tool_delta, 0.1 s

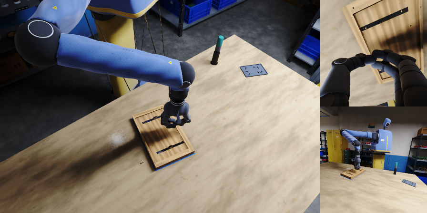R 76 876 543, 0 100 1, -100 0 0, 0, tips 0 -6 157, 15 6 159, -15 4 159. Base. Camera 954, 0 80 60, 100 -1 0

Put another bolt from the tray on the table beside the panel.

R532537502500501506500t500502499i500498499m500499500 B500500500
